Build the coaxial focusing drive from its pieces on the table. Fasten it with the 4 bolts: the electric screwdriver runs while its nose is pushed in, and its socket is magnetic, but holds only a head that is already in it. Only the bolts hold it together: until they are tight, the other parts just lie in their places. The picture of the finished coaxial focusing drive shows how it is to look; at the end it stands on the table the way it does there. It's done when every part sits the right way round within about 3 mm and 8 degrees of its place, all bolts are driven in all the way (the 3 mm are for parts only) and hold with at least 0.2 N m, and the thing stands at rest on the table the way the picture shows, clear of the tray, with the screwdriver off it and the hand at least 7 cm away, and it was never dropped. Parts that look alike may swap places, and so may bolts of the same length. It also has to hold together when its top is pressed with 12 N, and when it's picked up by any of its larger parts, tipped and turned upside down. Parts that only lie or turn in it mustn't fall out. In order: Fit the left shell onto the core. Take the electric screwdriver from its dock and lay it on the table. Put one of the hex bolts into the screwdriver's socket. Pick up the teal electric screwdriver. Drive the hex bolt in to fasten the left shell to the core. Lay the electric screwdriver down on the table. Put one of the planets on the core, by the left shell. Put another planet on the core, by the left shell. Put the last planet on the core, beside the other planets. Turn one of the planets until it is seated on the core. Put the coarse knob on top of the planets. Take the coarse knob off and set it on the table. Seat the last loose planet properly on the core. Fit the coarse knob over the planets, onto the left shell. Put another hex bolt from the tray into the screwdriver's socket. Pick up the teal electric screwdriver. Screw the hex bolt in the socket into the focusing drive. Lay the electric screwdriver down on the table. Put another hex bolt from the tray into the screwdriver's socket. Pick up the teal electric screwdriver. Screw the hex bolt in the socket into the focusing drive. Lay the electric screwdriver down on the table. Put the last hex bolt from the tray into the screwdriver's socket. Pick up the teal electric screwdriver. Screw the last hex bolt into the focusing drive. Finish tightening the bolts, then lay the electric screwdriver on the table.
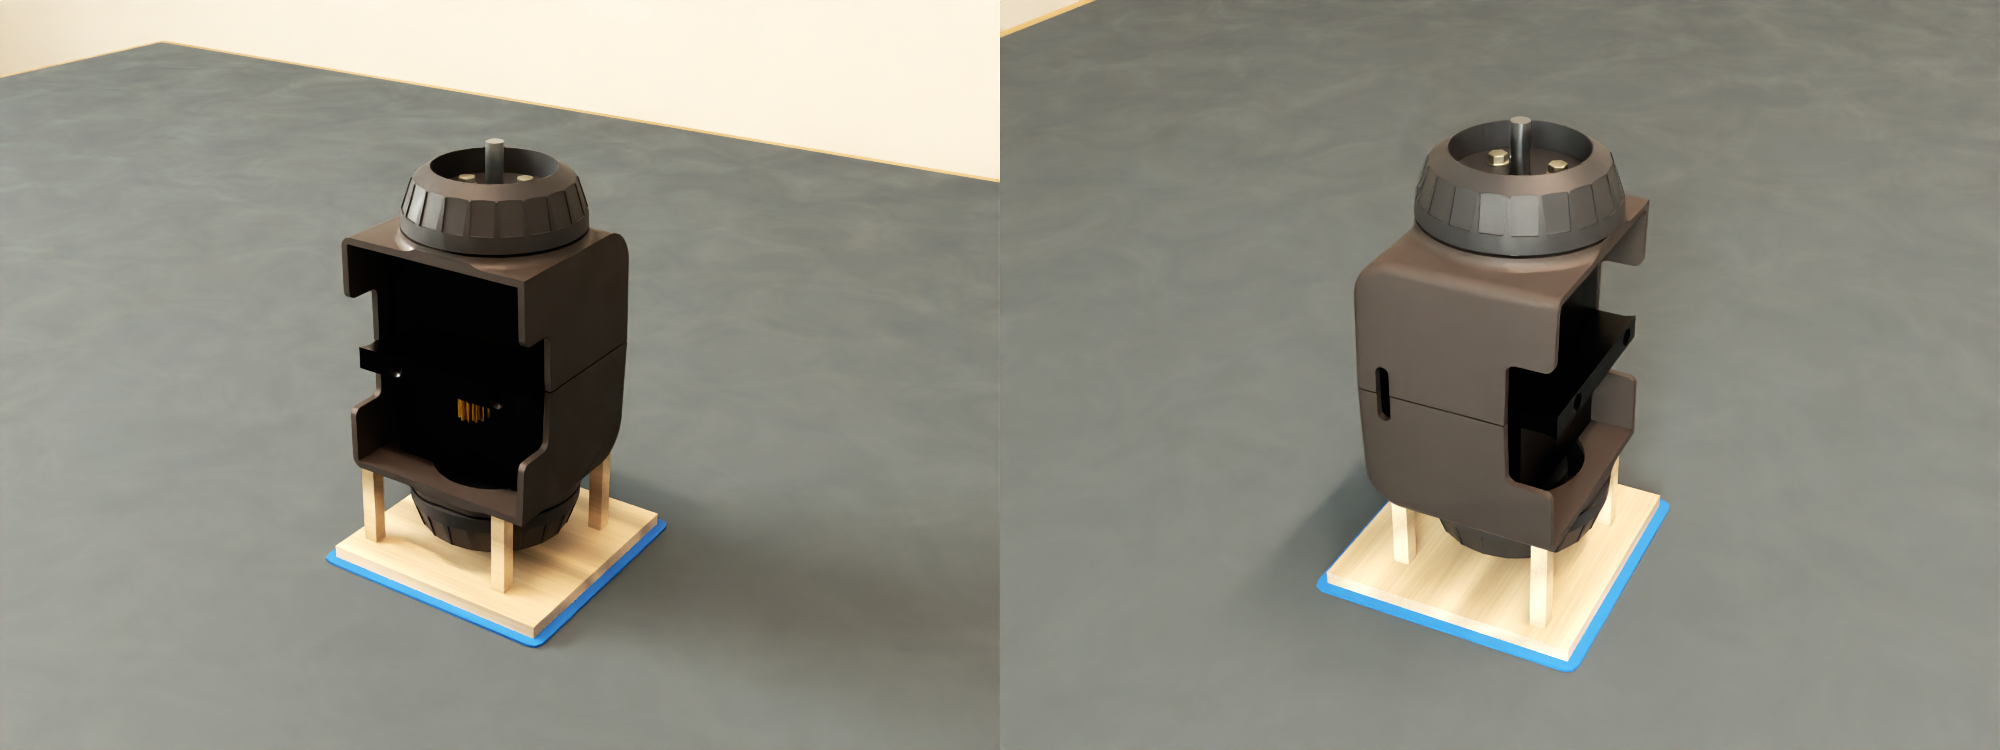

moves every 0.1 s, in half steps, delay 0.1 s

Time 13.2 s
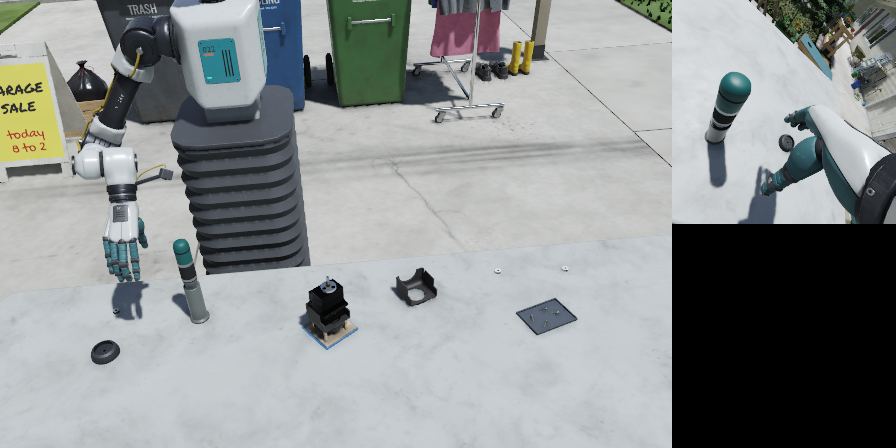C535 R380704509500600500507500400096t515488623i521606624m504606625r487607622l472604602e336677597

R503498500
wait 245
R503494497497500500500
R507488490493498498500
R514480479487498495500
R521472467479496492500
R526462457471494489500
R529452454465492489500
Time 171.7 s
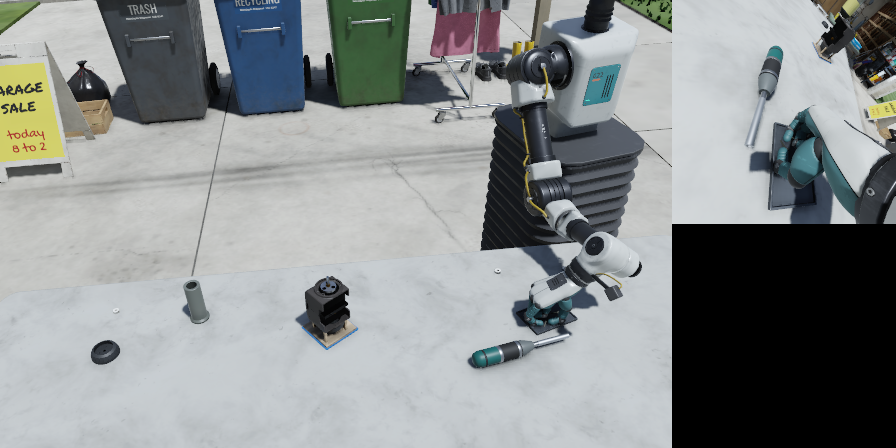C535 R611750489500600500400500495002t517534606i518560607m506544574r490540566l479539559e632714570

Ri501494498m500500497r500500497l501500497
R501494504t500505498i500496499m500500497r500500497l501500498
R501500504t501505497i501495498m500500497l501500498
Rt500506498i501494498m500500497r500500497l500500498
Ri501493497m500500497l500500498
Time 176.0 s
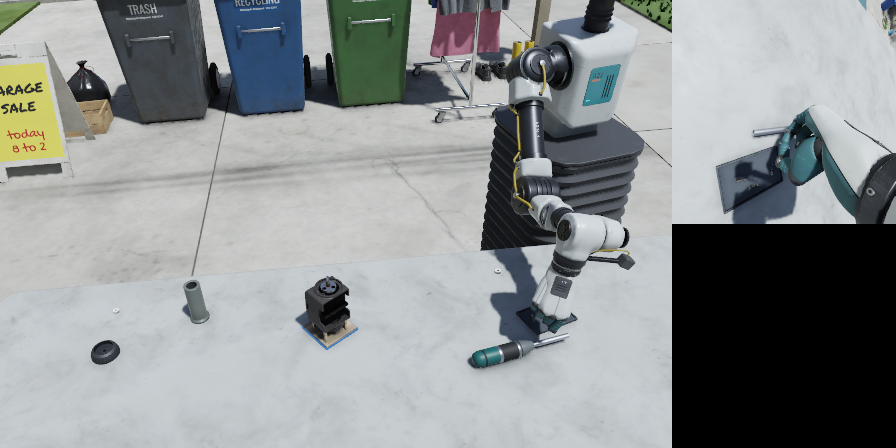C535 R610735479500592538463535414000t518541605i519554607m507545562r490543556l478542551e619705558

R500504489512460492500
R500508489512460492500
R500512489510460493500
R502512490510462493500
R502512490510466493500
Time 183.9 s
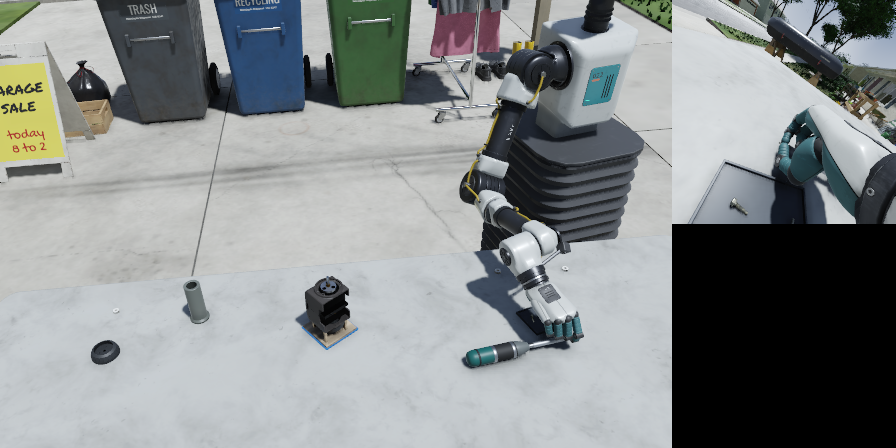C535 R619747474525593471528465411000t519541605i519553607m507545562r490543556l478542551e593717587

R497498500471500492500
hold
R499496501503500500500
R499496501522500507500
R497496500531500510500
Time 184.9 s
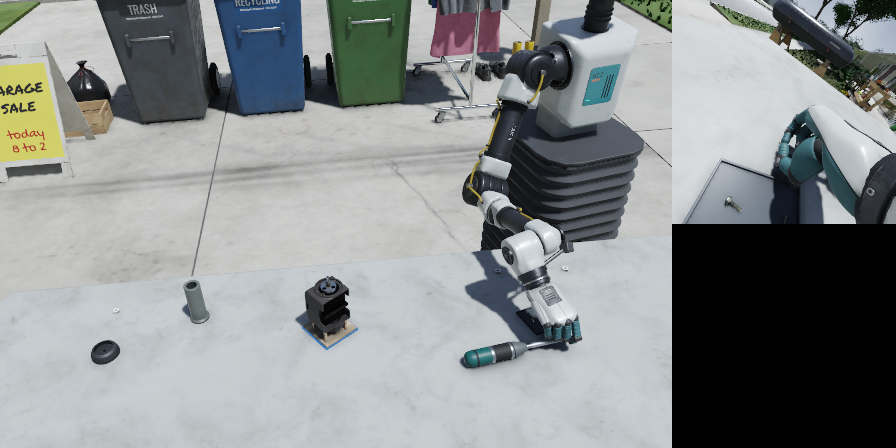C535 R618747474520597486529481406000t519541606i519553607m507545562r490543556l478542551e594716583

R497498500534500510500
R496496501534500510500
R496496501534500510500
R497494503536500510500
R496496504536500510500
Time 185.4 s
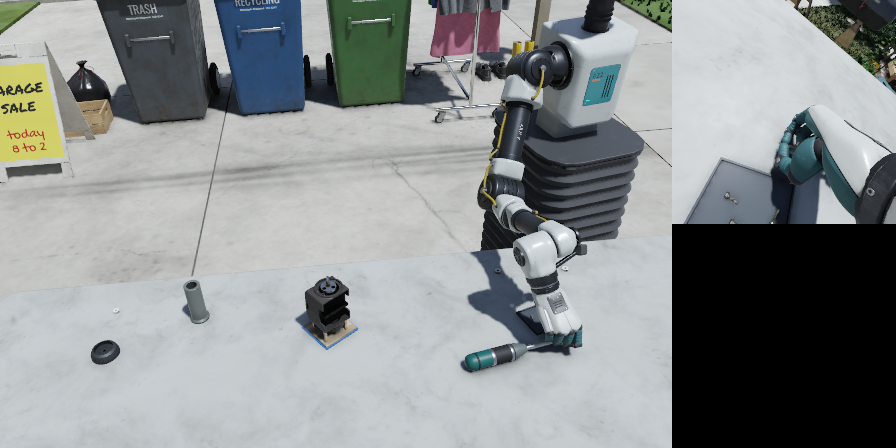C535 R617747474513598514529509405000t519541606i520553607m507545562r490543556l478542551e601711571

R496496504535500511500
R497498503534500510500
R499498501529500508500
R500498503
hold
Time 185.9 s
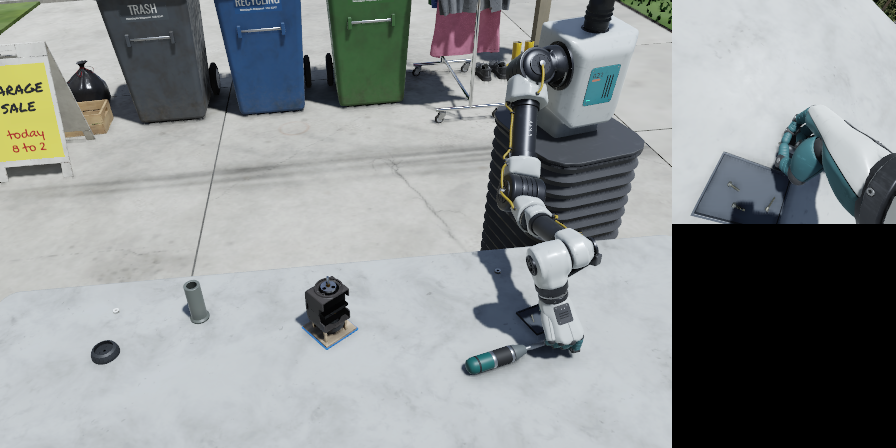C535 R616747476506592539528536411000t518541606i520553607m507545562r490543556l478542551e610703558

hold
hold
hold
hold
hold
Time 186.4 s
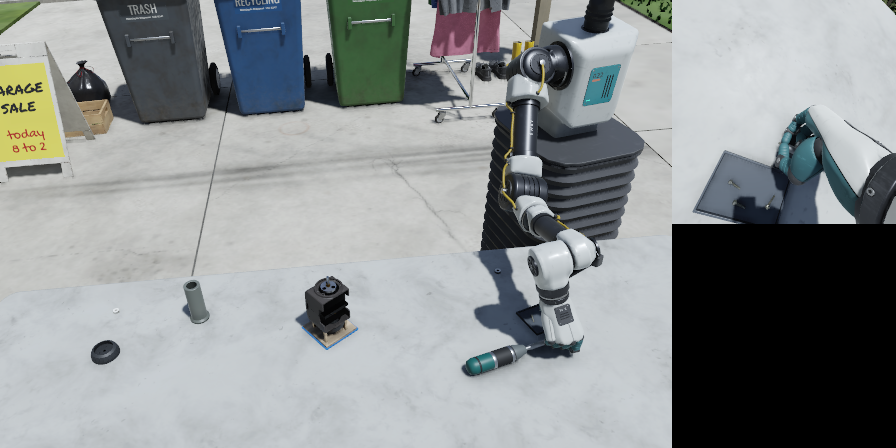C535 R616747476506591540528537411000t518541606i520553607m507545562r490543556l478542551e611702557

hold
hold
hold
hold
hold
hold
hold
hold
hold
hold
hold
Ri503485487
hold
hold
Rt500509496
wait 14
Ri503485486
hold
hold
hold
hold
hold
Ri503486489
Rt499504498i501493494
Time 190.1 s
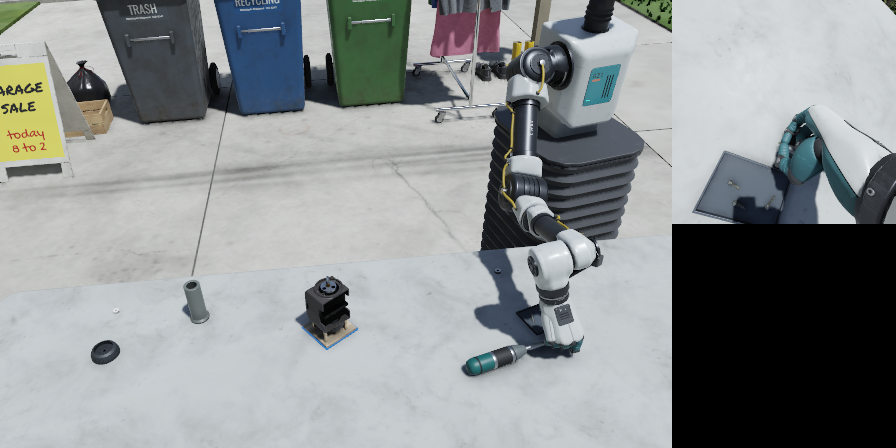C535 R616747476506591540528537411000t518541606i520553607m507545562r490543556l478542551e611702557

Rt500499500i501500500
Rt500497500i500502500
Rt500496501i500505500
hold
Rt500498500m500499502r500499501l500499501
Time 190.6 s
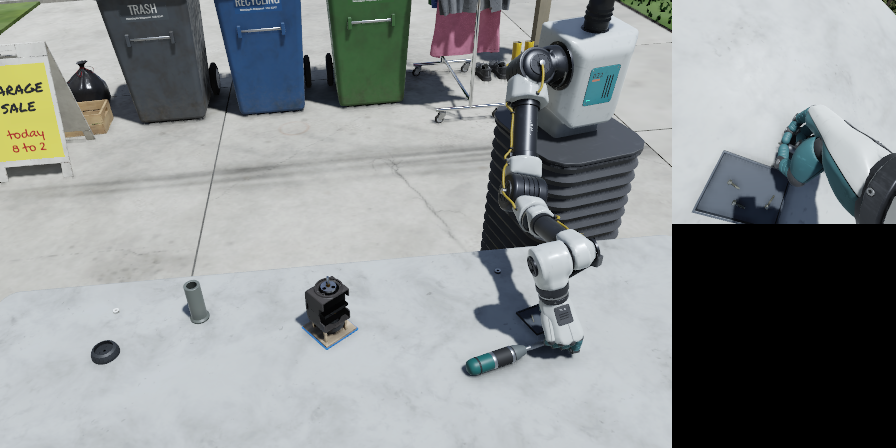C535 R615747476506591540528537411000t518538606i519555607m507545562r490543556l478542551e611702557

Rt500498500i500502501m500499506r500499502
Ri499501501r500498506l501498505
Rt499498500i499501501m500500506r500499504l501499504
Rm500500506r500499507l501498504
R503488503l501499503
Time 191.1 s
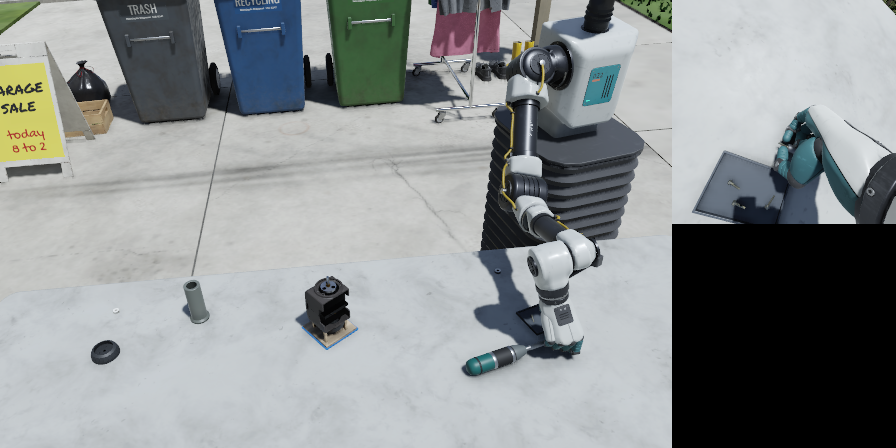C535 R616747476506591540528537411001t518535606i518559608m507544569r490541561l479540555e611702557

R506478503t500499500i500501500r500499503
R504468502m500500502r500500502l500500502
R500462503
R485462498496500501500l500500501
R468470494489500502500l500500501
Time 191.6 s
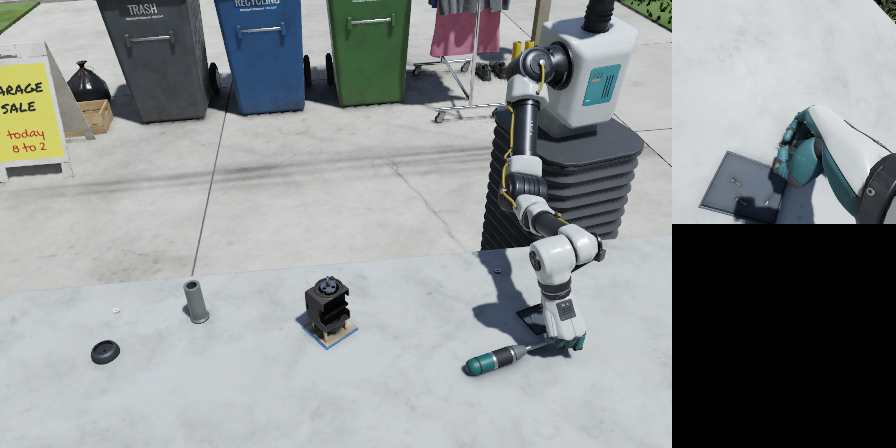C535 R616742476506592540528537411003t518534606i518560608m507544574r490540566l479539558e610702556

R442474488481500503500
R421470483476500503500
R403464478472500504500
R399464476469500504500
R399466476469500504500
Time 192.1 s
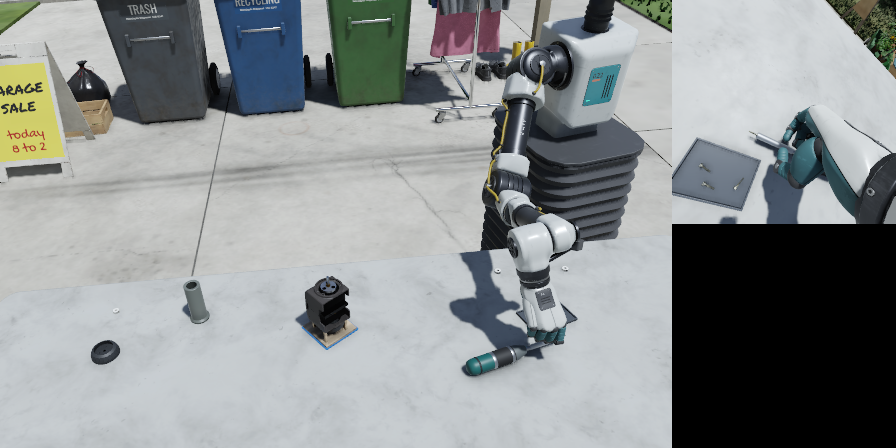C535 R604737472504596528527526407004t518534606i518560608m507544574r490541566l479539559e599701559

R405468479469500504500
R417472481473500503500
R438480486479500503500
R462492491486500502500
R482504498
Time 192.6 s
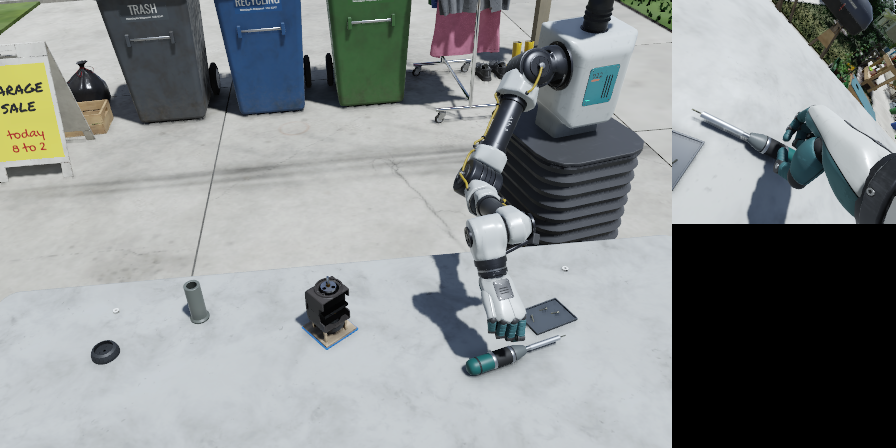C535 R580730465500600503527503404004t518534606i518560608m507544574r490541566l479539559e583696564

R494508503
R500504503
hold
hold
hold
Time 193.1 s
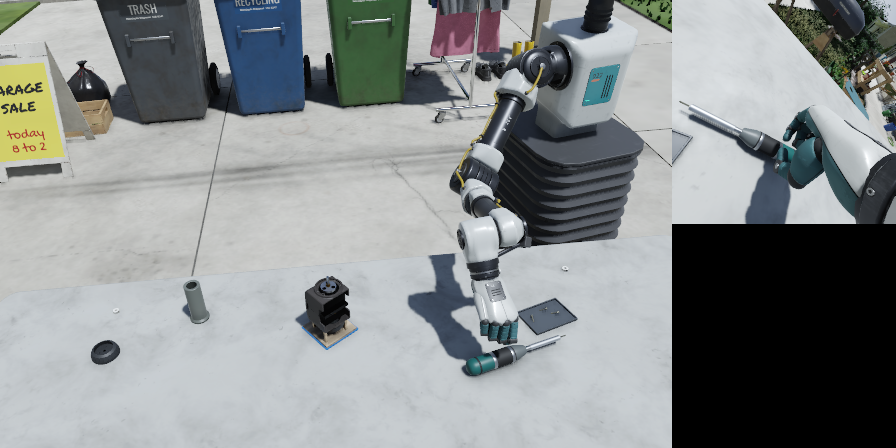C535 R577731464500600500527500404004t518534606i518560608m507544574r490541566l479539559e582696565

hold
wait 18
Rt500498502i499502503m500500501
Rt500492510i498512512m499499511r500499505l500500502
Rt500476517i499528517m498513534r499503529l501498515
Rt498463515i500537512m497543547r497531552l499513540
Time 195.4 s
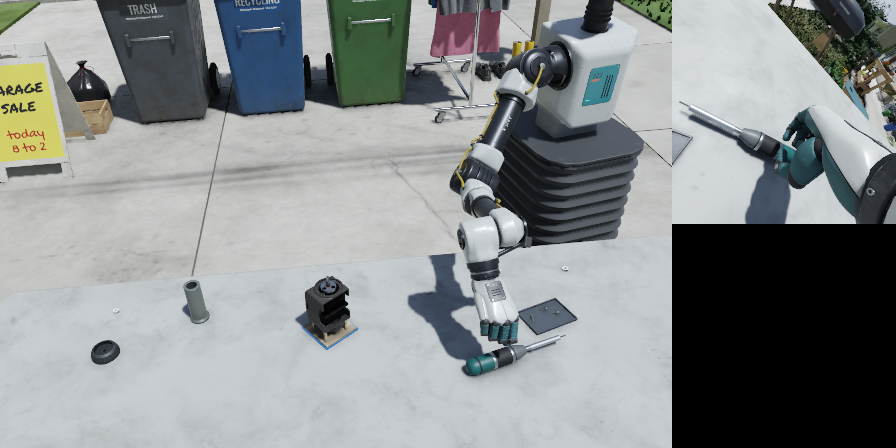C535 R577731464500600500527500404008t518531610i517565613m506543578r490540567l479538560e582696565

Rt500468508i504530503m498554536r496559547l494547545
Rt498478500i503513499m500544515r496556525l490565525
Ri504506499m500522501r501537503l494547503
Ri502503499m500512499r501516498l499522494
Rm500507500l501508496
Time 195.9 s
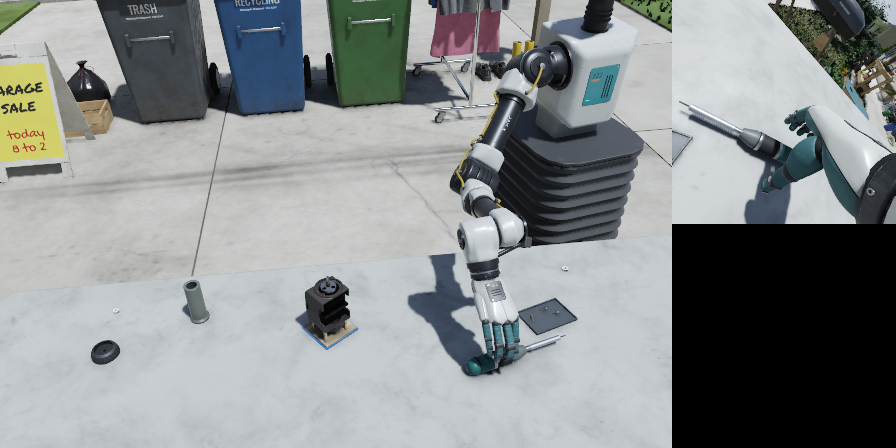C535 R577731464500600500527500404096t516490624i520604625m504599625r486600623l471596606e582696565

Rt500499500
Ri500503499
Rt500503501i500499500m500496500r500497500l500498501
R501506499500496500500t500513501i500490500m500488500r500488500l501491504
R503520494500492500500t500513501m500488500
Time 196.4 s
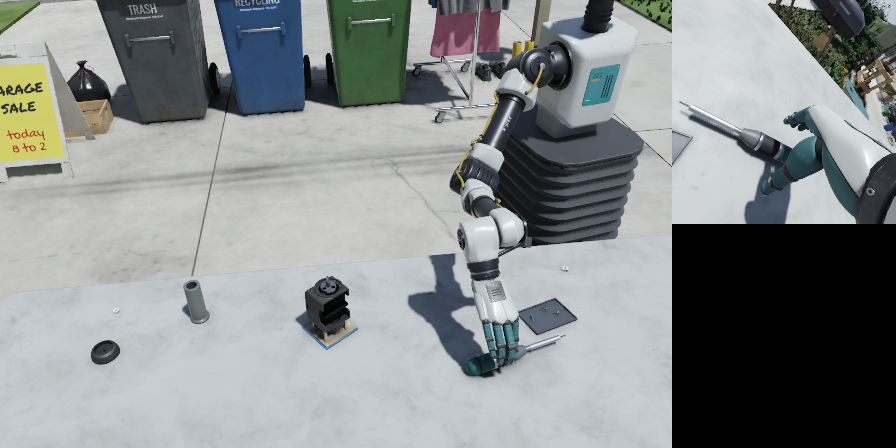C535 R577731464500600500527500404096t515490624i521600626m504604625r487604622l472602603e582696565

R506534489500490500500t500512500i500492499m500488500r500489499
R508540488499490501500t499511500i500492499m500488500r500489500l500491503
R505540490499492501500t500506500i500498500m500498500r500493500l500493503
R503536497t501519499i500490500m500495499r500493500l500492502
R501528501499498499500t502530496i500484499m500492499
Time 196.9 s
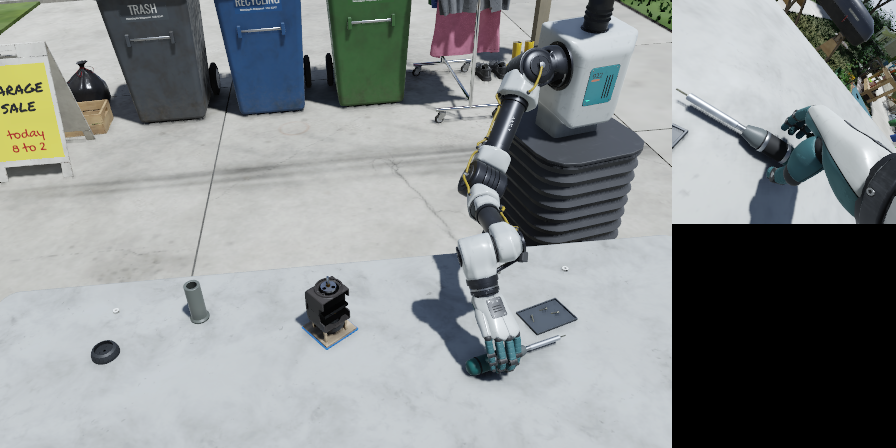C535 R578741462500600500534500406065t515508625i521588626m504588625r487587622l473589609e586696562

R501522504t502531494i500482498m500489499
R500516503t499488501i500504500m500499501
R501514501t498479502i500510501m500503501
R503512500t498477501
Rt499491500i500503500
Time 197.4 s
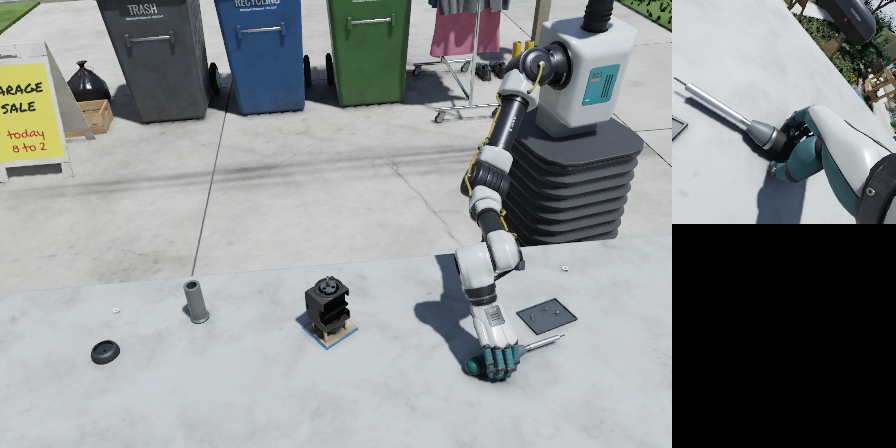C535 R578746462500600499534499406054t515514625i521583626m504583625r487584621l473586609e588697561

Rt499494500
Rt500497500i500499500
hold
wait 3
R500496506501500501500t500503500i500498500m500499500r500497500l500497500
R500490506t501515499i500493499m500496499
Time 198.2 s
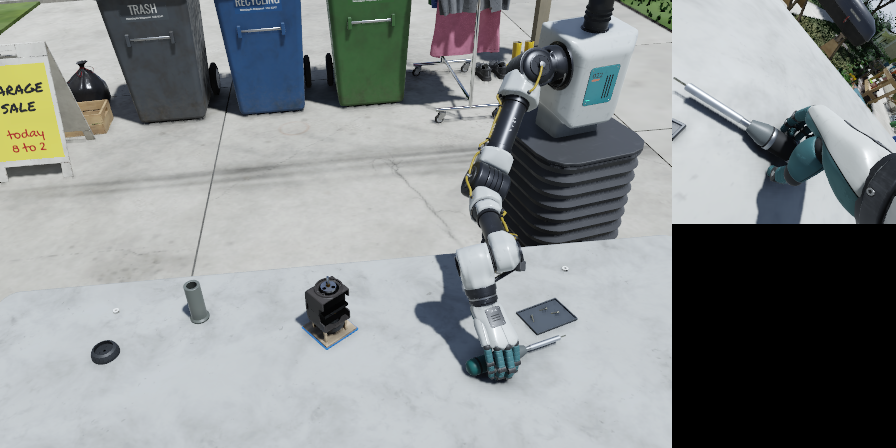C535 R578746461500600499534499406059t515509624i521583626m504583625r487584621l473586609e588697561

R501486504t502527496i500487499m500492499r500496500l500496500
R503484503t502533492i500482497m500489498
R503486503t499492501i500502501m500499501
Rt499484502i500504500
Rt499482502i500505500m500503501
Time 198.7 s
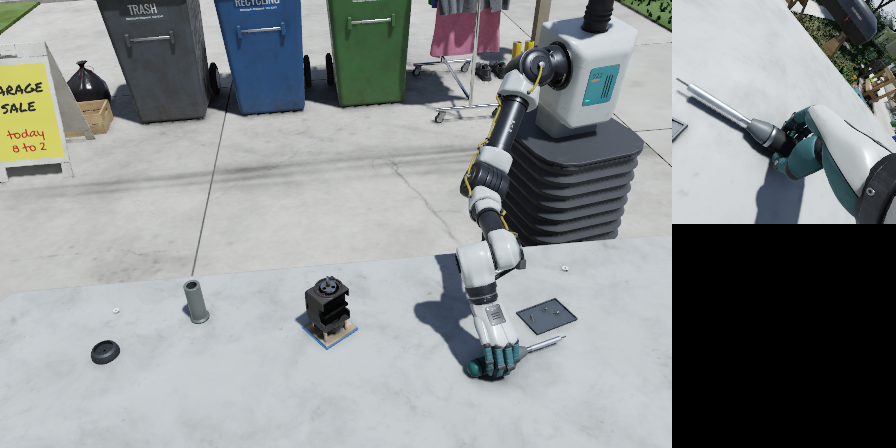C535 R578745462500600500534500406032t516528623i521575625m504576625r487579622l473581609e588697562

Rt500492501i500502500m500501500
Rt500501500i500499500m500499500r500499500l500499500
hold
Rt500506500i500495500m500495500r500495500l500494500
Rt500505500i500495500m500495500r500495500
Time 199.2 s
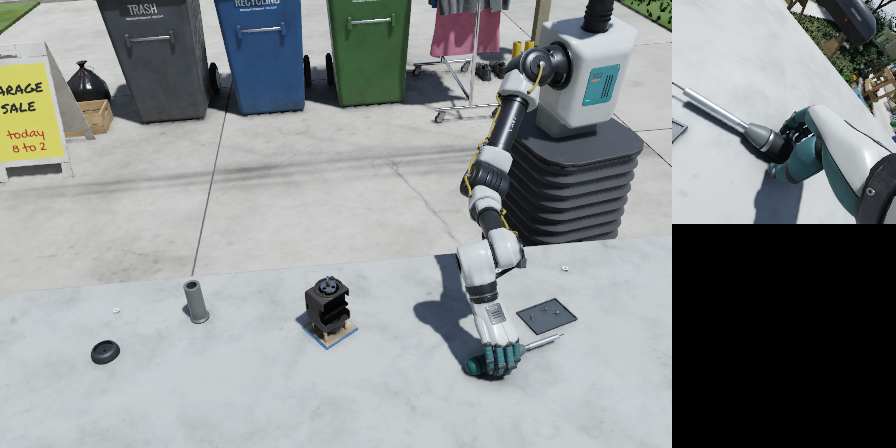C535 R578744462500600500534500406048t515515624i521578625m504578625r487579622l473580609e588697561

Rt500505500i500495500m500495500r500495500l500494500
Rt500505500i500495500m500495500r500495500l500494500
Rt500504500i500495500m500495500r500495500l500495500
Rt500504500i500495500m500495500r500495500l500495500
Rt500504499i500498499m500498499r500494500l500496500
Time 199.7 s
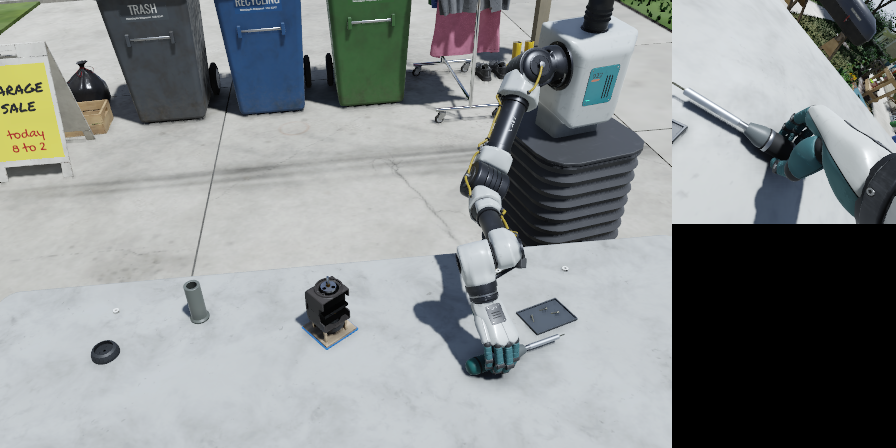C535 R578744462500600500534500406034t515521625i521570625m504570626r487571622l472571609e588697561

Rt501518496i500493498m500496498r500498499
Rt503530490i500487496m500493497r500496499
Rt504535487i499484495m500491497r501495499
Ri499483495m500490497r501495499l500499500
Rt503532489i499482495
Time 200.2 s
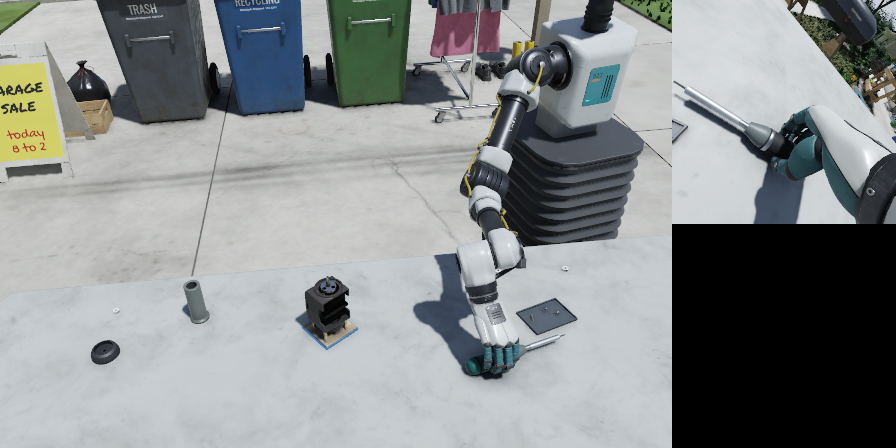C535 R578744462500600500534500406030t515524624i521569625m504569625r487570622l472567609e588697561

Rr500494498
hold
Rt502532488r500495499
hold
hold
hold
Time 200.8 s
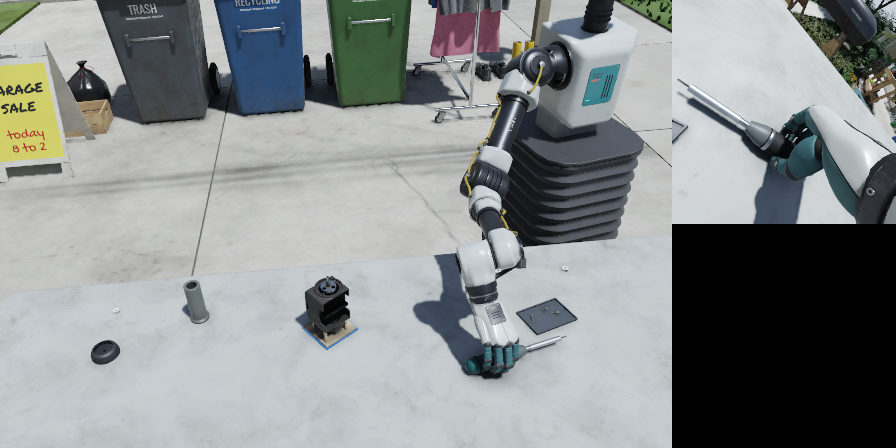C535 R578744462500600500534500406030t516524624i520569625m503569625r487569622l472566609e588697561

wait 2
R501494501500500500500
hold
Rt501532488
hold
R501482504
R501464504
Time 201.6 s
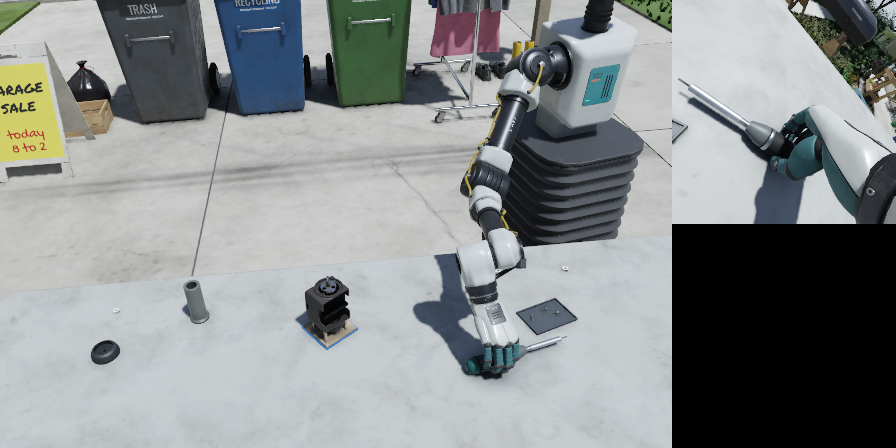C535 R578744462500600500534500406030t516524624i520569625m503569625r487569622l472566609e588697561

R491446505500502506500
R480434510498504513500
R463432515498506521500i500481494
R448432521497508530500
R435432521497508535500t500532488r501495498
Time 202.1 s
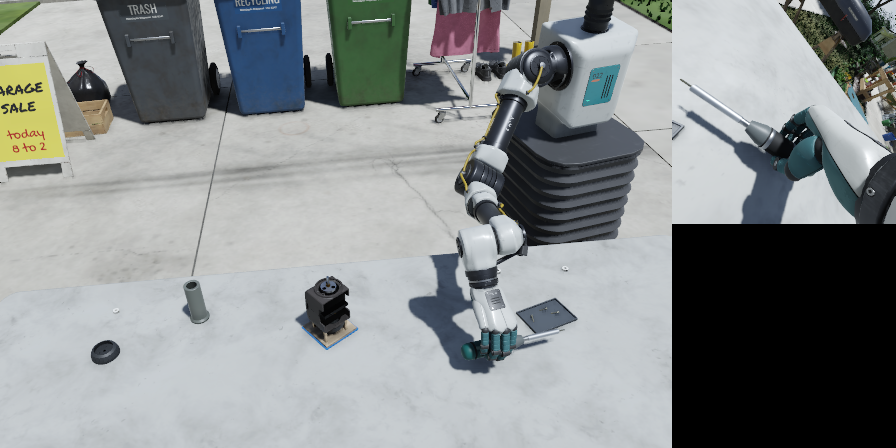C535 R574734463493600499532502405030t516525624i520569625m503569625r487569622l472566609e584696563

R432432524497510538500
R428430525497510541500
R427428527497510541500r501496499
R425430525497510541500
R427430524497512541500
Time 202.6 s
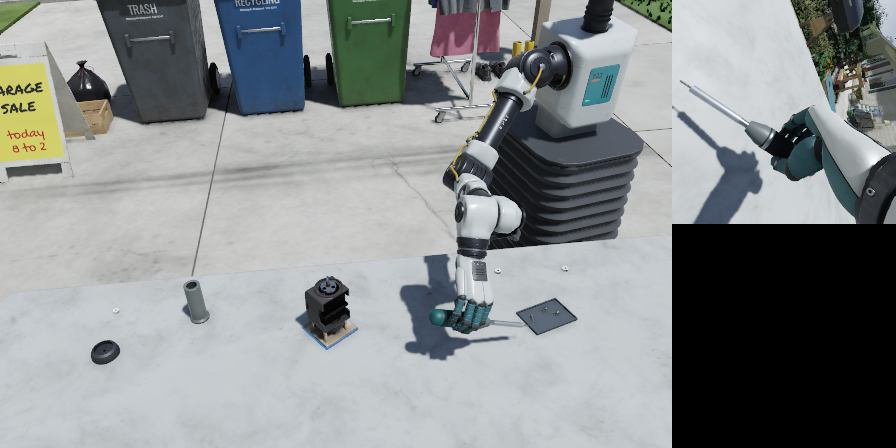C535 R557718468462593499523508403030t516525624i521569625m503569625r488569621l472566609e577694567

R427432524495512542500r500496499
R427430524495510542500
R425430525497510544500m501490496
R425430525497510541500t499531488
R428434525497510541500
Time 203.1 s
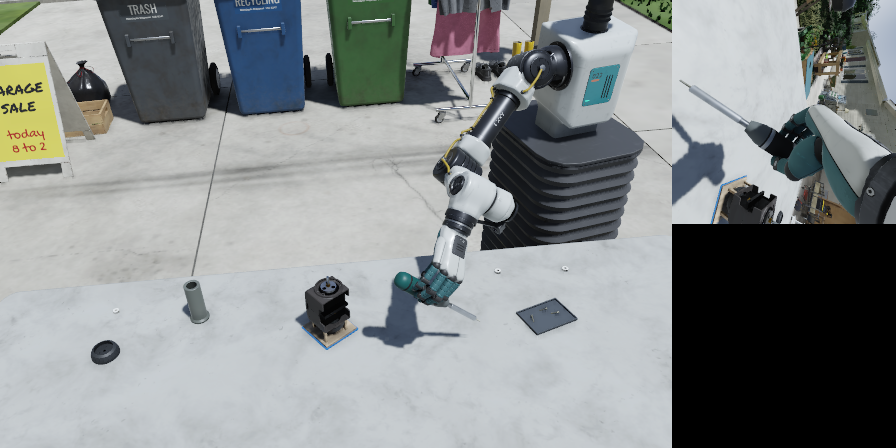C535 R537702473433574501511511401030t516525624i521569625m504569625r487569621l472566609e571691570

R425432525497512541500m501490497
R427434524495512542500
R424434524495512542500
R424436524495510542500
R424434524497510541500t499531489
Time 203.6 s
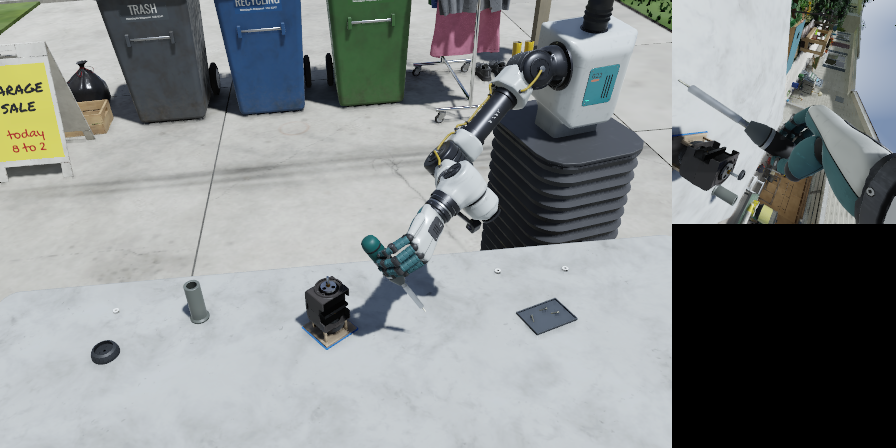C535 R518687478413548506498509400030t516525624i521569625m505569625r487569621l472566609e566687573

R425434525497510541500
R425434525497510541500
R427438524497510541500
R431442523497510538500
R444454519497508532500
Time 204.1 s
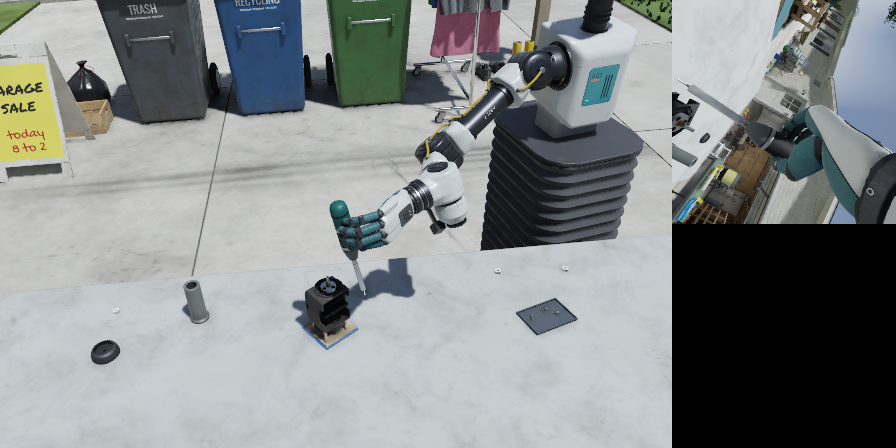C535 R499671484402517513487504401030t516525624i521569625m505569625r487569621l472566609e561682576

R461468514498506524500
R477490510
R491508508500502506500
R498512507500500503500
hold
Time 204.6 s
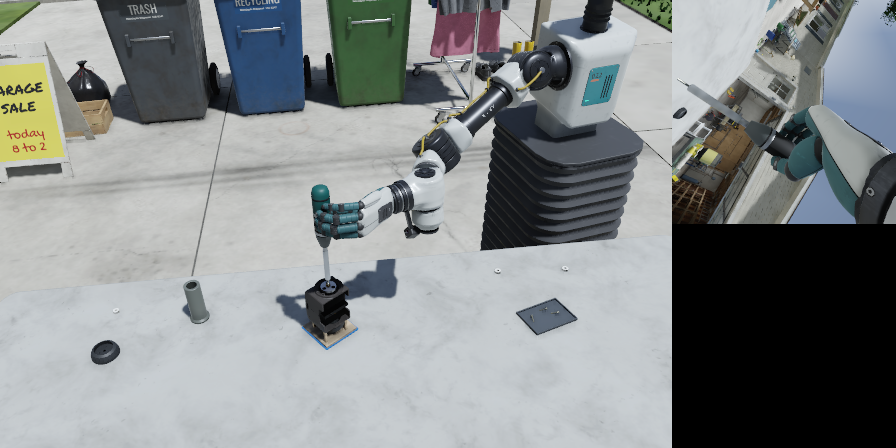C535 R489666486402500518482500402030t516525624i521569625m505569625r487569621l472566609e559681577

hold
hold
R503494503
hold
hold
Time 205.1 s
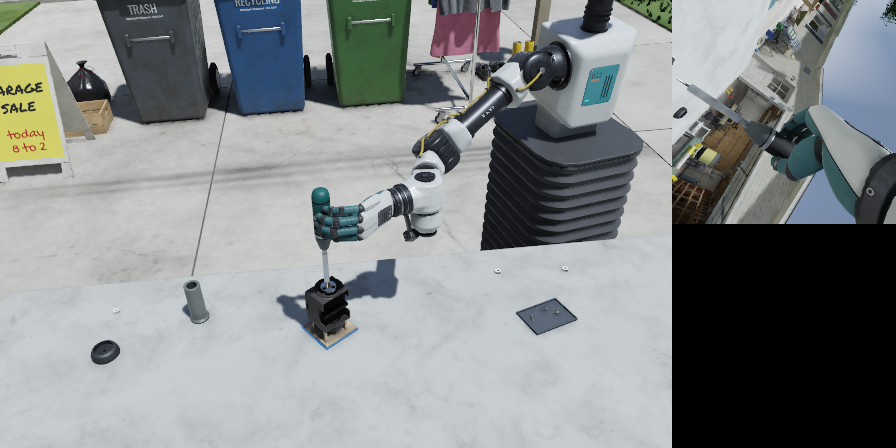C535 R489668486402500518482500402030t516525624i521569625m505569625r487569621l472566609e559681577

hold
hold
hold
Rt498531489
hold
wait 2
